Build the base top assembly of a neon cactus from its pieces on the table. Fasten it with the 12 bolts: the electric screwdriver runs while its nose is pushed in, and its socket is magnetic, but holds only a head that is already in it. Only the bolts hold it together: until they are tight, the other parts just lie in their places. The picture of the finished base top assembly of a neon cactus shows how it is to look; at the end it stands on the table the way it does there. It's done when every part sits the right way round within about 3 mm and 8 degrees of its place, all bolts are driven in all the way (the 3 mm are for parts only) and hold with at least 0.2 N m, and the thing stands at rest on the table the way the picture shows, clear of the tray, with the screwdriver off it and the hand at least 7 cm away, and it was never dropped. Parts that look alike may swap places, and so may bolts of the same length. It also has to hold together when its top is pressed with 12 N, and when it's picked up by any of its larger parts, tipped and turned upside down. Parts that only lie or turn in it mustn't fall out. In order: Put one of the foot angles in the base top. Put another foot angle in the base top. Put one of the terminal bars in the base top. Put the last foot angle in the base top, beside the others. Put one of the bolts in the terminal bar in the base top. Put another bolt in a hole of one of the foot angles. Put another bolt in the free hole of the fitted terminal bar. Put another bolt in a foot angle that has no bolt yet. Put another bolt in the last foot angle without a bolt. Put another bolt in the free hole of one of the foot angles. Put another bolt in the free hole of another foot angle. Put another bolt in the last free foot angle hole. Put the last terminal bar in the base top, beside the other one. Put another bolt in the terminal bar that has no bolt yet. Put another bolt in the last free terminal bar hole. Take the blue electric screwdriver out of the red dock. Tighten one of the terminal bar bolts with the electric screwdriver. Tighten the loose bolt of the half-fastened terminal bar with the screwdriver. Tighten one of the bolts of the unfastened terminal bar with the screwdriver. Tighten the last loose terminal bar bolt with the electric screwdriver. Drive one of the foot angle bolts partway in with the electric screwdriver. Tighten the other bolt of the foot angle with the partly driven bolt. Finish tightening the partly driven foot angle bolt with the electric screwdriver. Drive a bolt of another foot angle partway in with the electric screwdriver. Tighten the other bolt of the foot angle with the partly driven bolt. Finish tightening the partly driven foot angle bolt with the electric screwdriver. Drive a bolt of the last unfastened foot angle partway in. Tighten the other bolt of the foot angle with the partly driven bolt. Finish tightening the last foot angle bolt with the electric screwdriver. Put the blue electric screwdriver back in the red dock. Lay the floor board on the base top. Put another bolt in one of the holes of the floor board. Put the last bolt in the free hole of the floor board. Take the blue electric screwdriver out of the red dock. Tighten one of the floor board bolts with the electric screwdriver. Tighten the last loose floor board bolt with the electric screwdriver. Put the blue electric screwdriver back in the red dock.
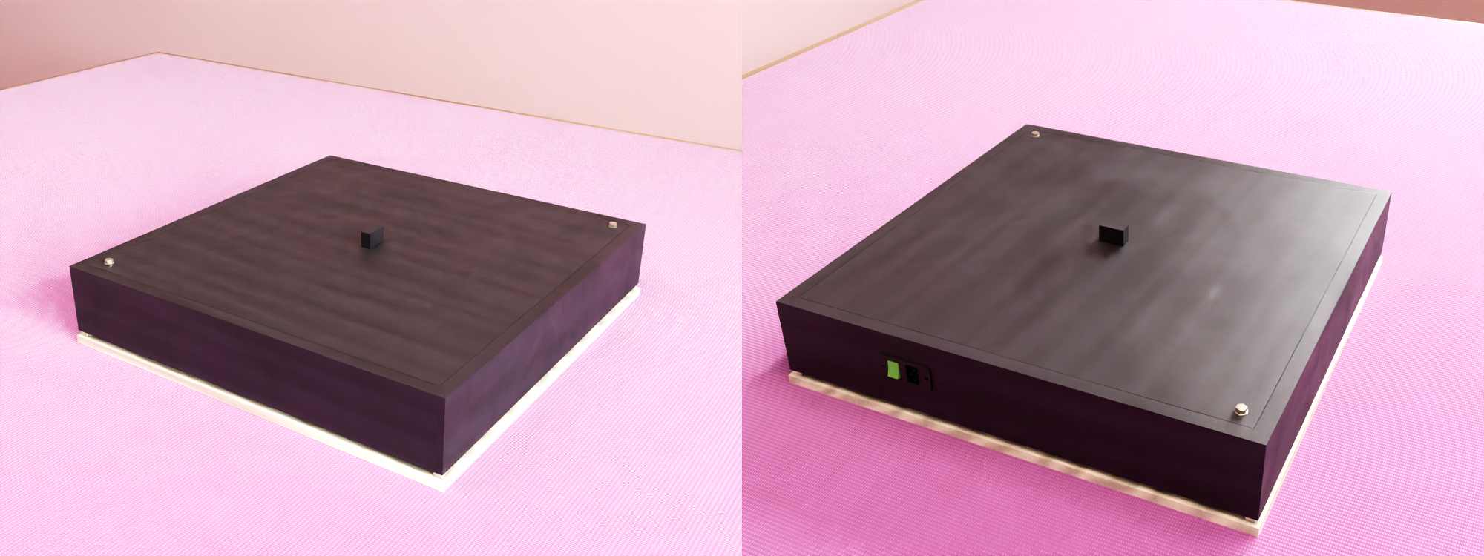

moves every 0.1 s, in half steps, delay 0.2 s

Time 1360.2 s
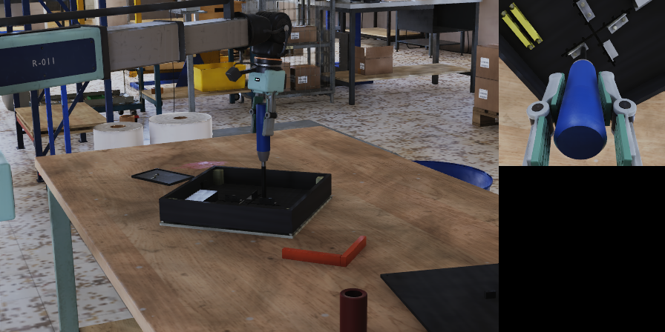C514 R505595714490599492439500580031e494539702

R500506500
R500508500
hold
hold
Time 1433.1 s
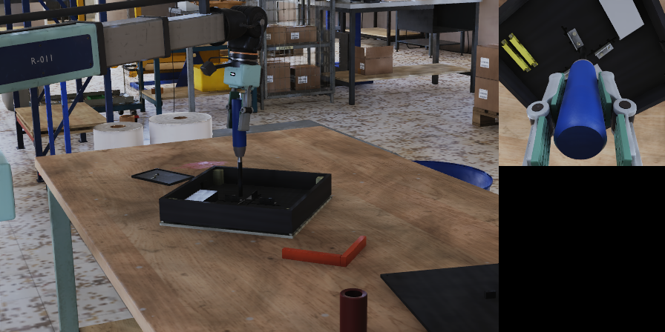C514 R492592711490599491439501580031e481536698

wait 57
R506496497
R514496492
R519498488
R521500484
R516504484
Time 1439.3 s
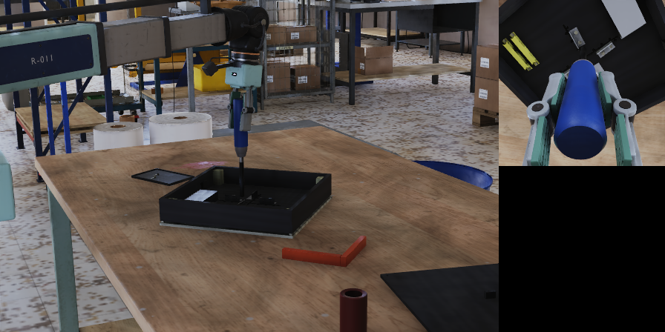C514 R493592711490599491439501580031e482536698

R512506484
R507508488
R504508493
hold
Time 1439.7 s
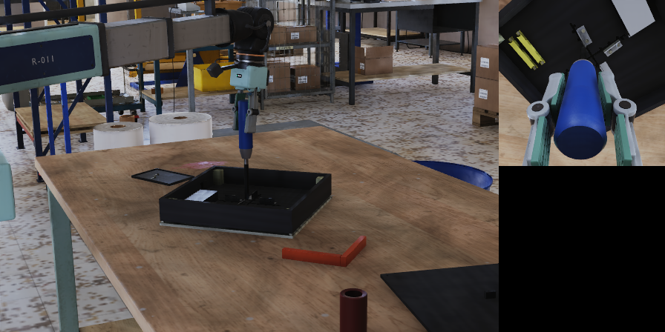C514 R496592708490599491439501580031e485537696

hold
hold
hold
hold
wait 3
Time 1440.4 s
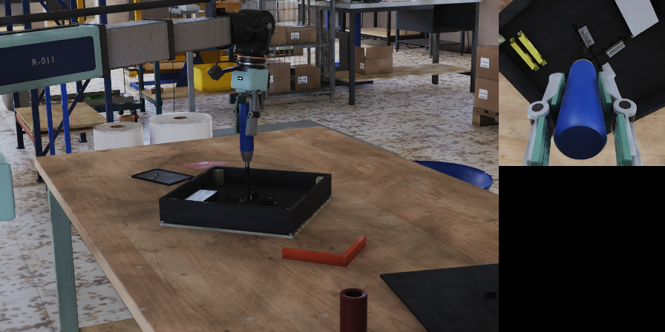C514 R496594708490599491439501580031e485538695

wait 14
R500500500
R498504499
R498508499
R498510499
R500508500
R500508500
R500506500
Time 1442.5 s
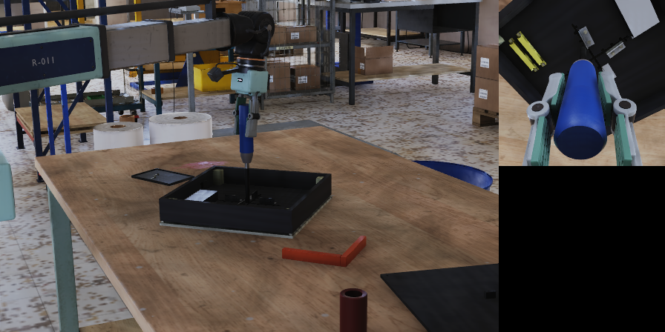C514 R496595707490599491439501580031e485539695

hold
hold
hold
hold
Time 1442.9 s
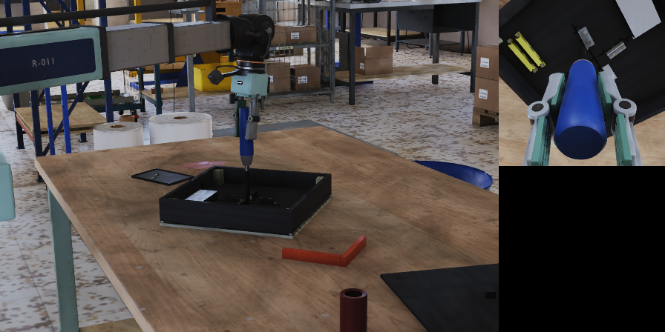C514 R496596708490599491439501580031e485540695

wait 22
R497498501
hold
hold
R497498501
hold
R496498502
hold
hold
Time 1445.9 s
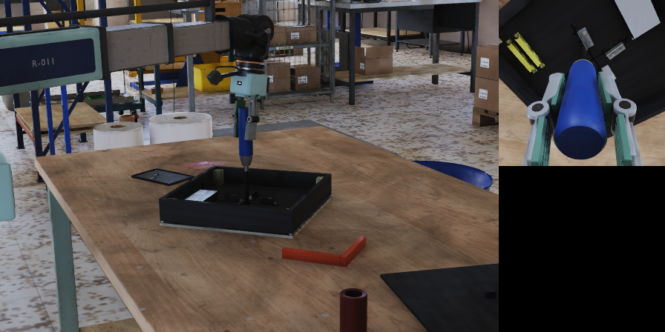C514 R495596708490599491439501580031e484540695

hold
hold
hold
hold
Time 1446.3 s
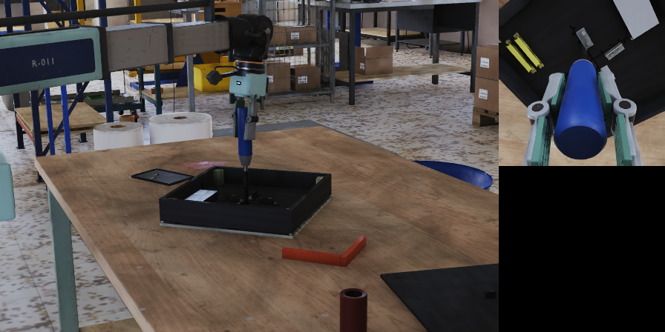C514 R495596708490599491439501580031e484540696

hold
hold
hold
hold
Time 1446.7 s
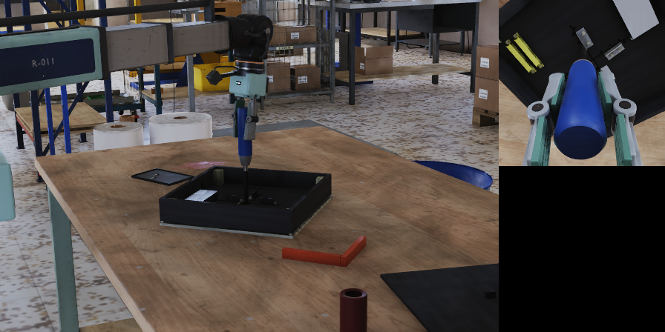C514 R495596708490599491439501580031e484540696

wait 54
R503496499
R503494499
R504488498
R503482499
R502478501
R501478503
R498482503
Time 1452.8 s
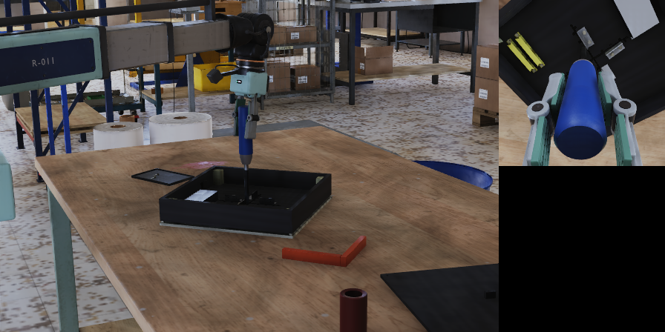C514 R496595708490599491439501580031e484539695

hold
R497492501
hold
hold
